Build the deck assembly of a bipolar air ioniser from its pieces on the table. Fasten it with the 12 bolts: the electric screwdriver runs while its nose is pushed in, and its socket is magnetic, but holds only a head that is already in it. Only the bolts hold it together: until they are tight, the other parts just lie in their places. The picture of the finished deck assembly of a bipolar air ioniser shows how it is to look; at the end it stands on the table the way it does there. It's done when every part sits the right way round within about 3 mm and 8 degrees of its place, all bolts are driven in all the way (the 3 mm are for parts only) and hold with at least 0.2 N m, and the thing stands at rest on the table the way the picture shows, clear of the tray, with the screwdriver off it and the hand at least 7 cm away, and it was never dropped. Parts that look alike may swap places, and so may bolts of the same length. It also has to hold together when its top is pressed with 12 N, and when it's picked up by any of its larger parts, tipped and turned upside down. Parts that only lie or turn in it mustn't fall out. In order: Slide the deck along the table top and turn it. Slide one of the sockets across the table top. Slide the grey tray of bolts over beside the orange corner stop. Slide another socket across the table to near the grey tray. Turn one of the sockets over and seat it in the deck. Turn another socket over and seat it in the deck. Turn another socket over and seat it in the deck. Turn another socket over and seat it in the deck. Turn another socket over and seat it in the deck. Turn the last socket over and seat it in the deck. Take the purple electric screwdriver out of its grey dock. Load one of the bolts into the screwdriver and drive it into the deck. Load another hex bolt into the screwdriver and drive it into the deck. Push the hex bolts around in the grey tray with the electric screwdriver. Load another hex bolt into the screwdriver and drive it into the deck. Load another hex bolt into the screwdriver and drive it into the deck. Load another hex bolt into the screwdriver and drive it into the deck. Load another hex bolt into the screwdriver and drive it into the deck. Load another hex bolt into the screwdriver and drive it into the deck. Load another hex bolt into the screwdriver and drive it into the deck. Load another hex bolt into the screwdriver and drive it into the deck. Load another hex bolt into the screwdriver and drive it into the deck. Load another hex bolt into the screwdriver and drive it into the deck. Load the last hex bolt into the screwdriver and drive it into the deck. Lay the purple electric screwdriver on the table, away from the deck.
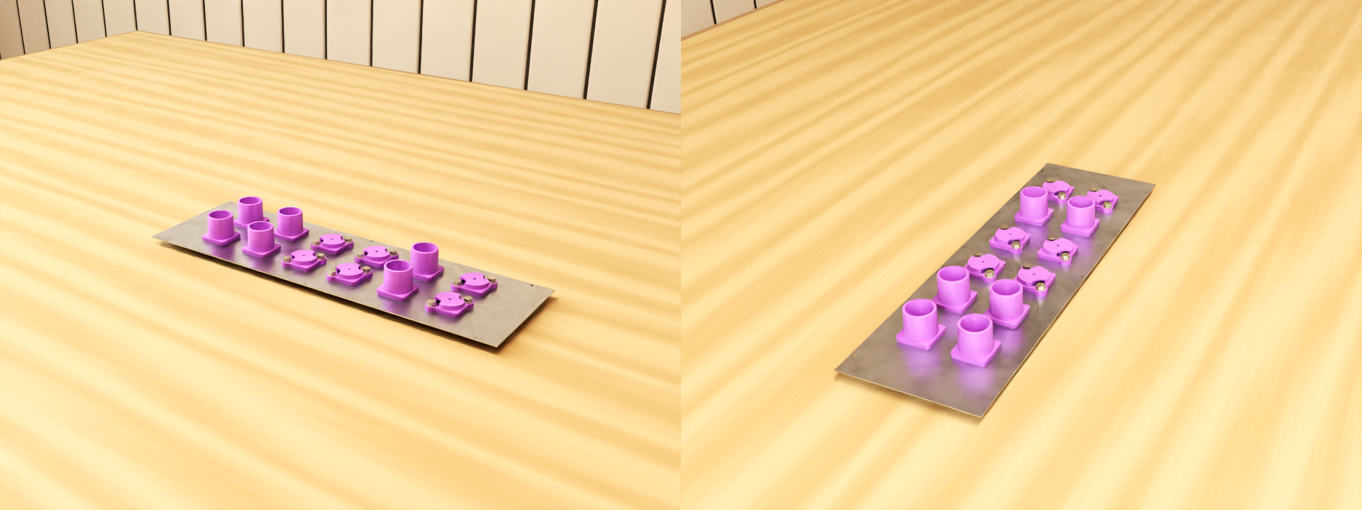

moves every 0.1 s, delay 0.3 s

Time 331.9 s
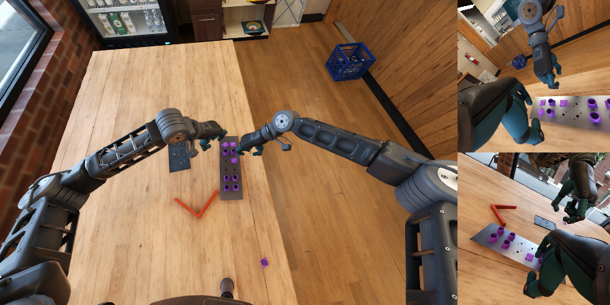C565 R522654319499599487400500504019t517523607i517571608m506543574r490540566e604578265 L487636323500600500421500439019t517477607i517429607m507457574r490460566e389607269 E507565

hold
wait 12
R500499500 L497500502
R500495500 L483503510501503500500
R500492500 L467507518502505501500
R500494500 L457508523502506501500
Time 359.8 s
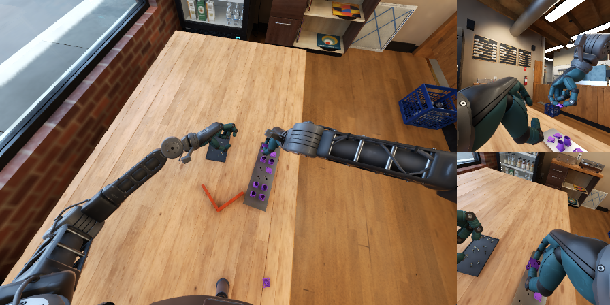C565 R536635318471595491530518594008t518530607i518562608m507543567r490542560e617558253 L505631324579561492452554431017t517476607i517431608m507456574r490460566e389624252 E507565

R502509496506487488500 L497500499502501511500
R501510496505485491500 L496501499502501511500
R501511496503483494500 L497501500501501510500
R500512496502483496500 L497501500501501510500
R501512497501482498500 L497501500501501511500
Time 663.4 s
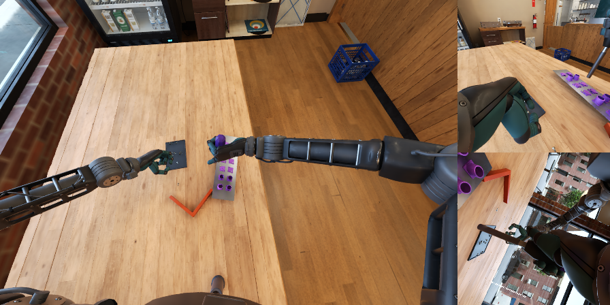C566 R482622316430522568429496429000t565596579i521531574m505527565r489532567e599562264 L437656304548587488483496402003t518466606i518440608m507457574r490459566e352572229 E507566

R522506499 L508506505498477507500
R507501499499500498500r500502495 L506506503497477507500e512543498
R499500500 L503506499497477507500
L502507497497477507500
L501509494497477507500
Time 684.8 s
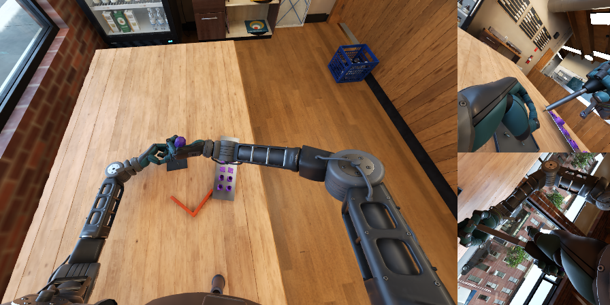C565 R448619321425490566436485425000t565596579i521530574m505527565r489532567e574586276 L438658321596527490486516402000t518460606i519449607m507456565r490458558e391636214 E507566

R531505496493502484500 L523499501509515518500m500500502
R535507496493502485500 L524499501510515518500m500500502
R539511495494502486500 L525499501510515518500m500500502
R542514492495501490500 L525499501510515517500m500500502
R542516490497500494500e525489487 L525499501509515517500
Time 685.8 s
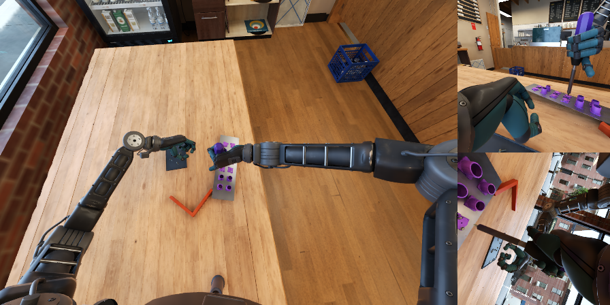C565 R485631315432528568429499430000t565596579i521530574m505527565r489532567e600563268 L460658320545584469425516436003t518466607i518440608m506457574r490460566e385625239 E507566

L524499499509514517500
L516499499506509511500
L506499500502504504500
hold
R499500500
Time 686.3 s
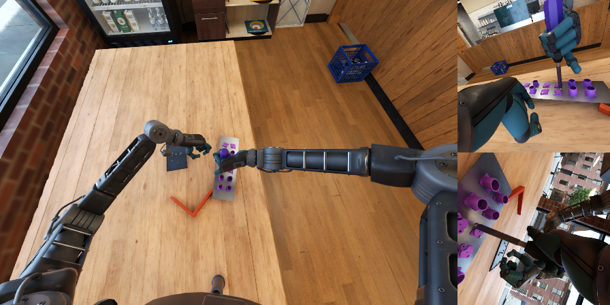C565 R487638314433529568429499430000t565596579i521530574m505527565r489532567e599567268 L472660320511597477409500458003t518466607i518440608m506457574r490460566e390624252 E507566

hold
hold
hold
hold
L500500500
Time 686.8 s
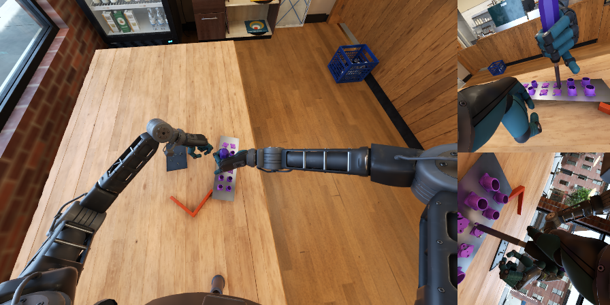C565 R487638314433529568429499430000t565596579i521530574m505527565r489532567e599567268 L471660320511597476409500459003t518466607i518440608m506457574r490460566e391624252 E507566

hold
hold
hold
hold
hold
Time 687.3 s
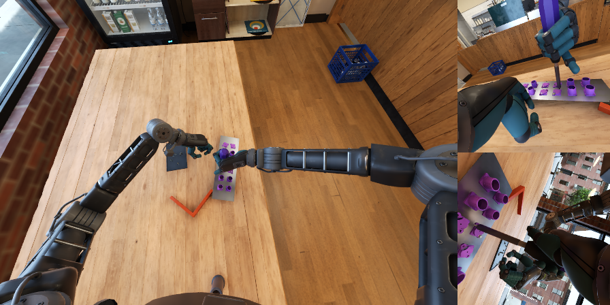C565 R487638314433529568429499430000t565596579i521530574m505527565r489532567e599567268 L471660320511597476409500459003t518466607i518440608m506457574r490460566e391624252 E507566

hold
hold
hold
hold
hold
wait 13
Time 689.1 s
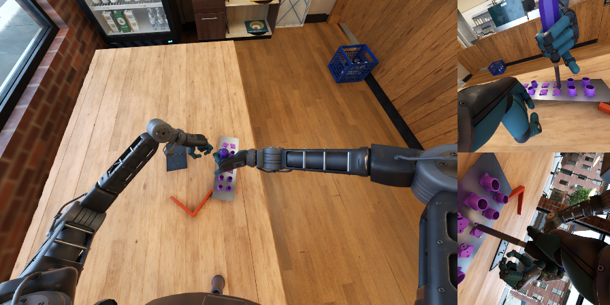C565 R487638314433529568429499430000t565596579i521530574m505527565r489532567e599567268 L471660320511597476409500459003t518466607i518440608m506457574r490460566e391624252 E507566

hold
hold
hold
hold
hold
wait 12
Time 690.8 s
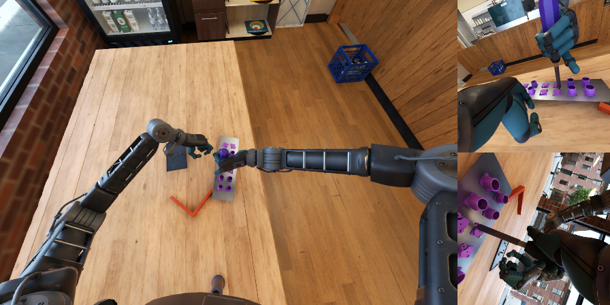C565 R487638314433529568429499430000t565596579i521530574m505527565r489532567e599567268 L471660320511597476409500459003t518466607i518440608m506457574r490460566e391624252 E507566

hold
hold
hold
hold
hold
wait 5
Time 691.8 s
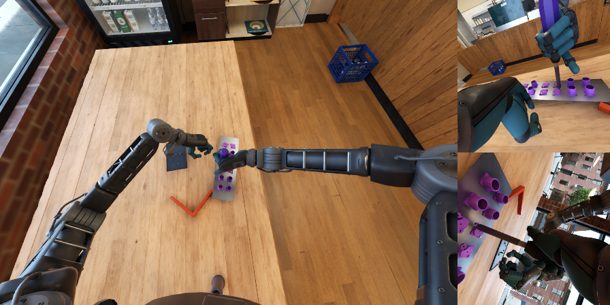C565 R487638314433529568429499430000t565596579i521530574m505527565r489532567e599567268 L471660320511597476409500459003t518466607i518440608m506457574r490460566e391624252 E507566

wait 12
R500498500
R500493500
R500486500
R500482500
R499481499
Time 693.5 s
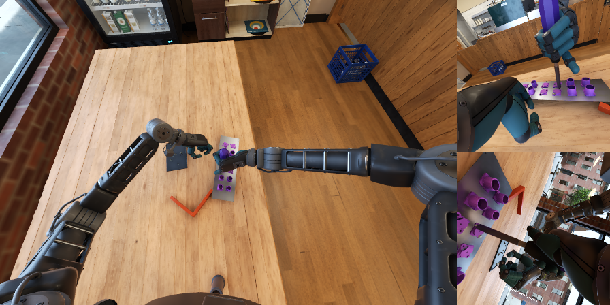C565 R487637314433529568429499430000t565596579i521530574m505527565r489532567e600566268 L471660320511597476409500459003t518466607i518440608m506457574r490460566e391624252 E507566

R493486494
R486492488500500500500
R482497482500500501500
R481500481
R481501481
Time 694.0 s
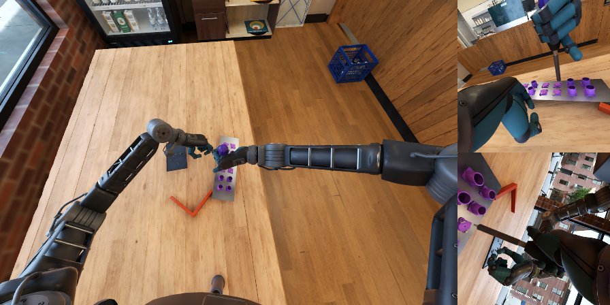C565 R485629313433529568429499430000t565596579i521530574m505527565r489532567e601562267 L471660320511597476409500459003t518466607i518440608m506457574r490460566e391624252 E507566

R481502482499500501500
R485506486
R490512489
R495516494500500500500e499523497
R498517498
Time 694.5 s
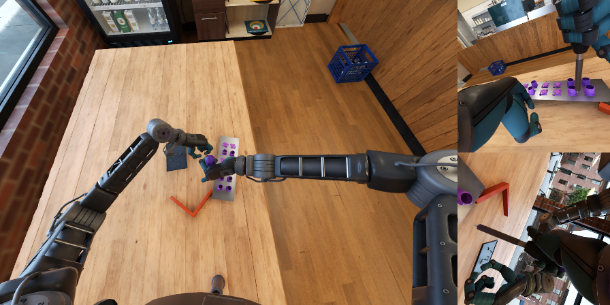C565 R474631302432528568429497430000t565596579i521530574m505527565r489532567e601575267 L471660320511597476409500459003t518466607i518440608m506457574r490460566e391624252 E507566

R500514500 L500500500
R501509500
R501508501
R500507500
R499504500
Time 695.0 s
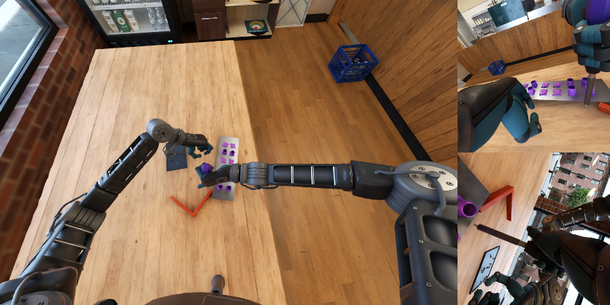C565 R472638301432527568429497430000t565596579i521530574m505527565r489532567e600583266 L471660320511597476409500458003t518466607i518440608m506457574r490460566e391624252 E507566

hold
R500500500
hold
hold
hold
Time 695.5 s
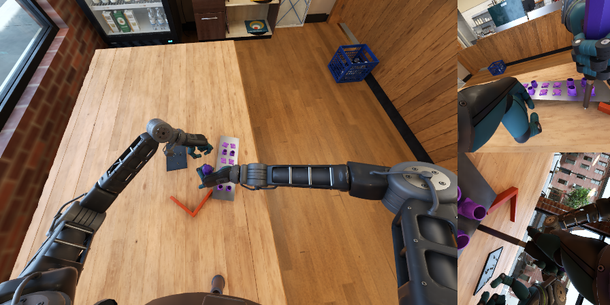C565 R472640301432528568429497430000t565596579i521530574m505527565r489532567e599584266 L471660320511597476409500459003t518466607i518440608m506457574r490460566e391624252 E507566

hold
hold
hold
hold
hold
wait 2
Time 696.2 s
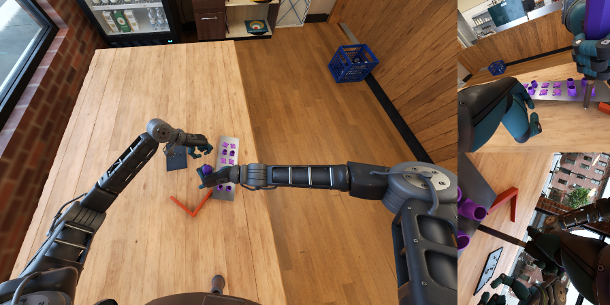C565 R472640301432528568429497430000t565596579i521530574m505527565r489532567e599584266 L471660320511597476409500459003t518466607i518440608m506457574r490460566e391624252 E507566

hold
hold
hold
hold
hold
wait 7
